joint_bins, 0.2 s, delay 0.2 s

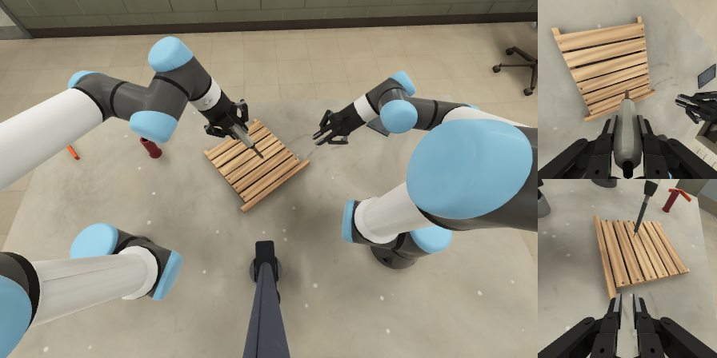R joints -14 -9 136 108 49 44, 403 -206 141, -8 69 -72, 92 33 22, 15. L joints 23 -14 121 119 71 48, 358 61 258, 6 -37 -93, 38 -85 37, 27. Camera -97 -3 844, 45 -2 -89, -5 -100 0

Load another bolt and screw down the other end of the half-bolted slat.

123 131 119 130 143 82 30 128 129 122 111 147 124 50
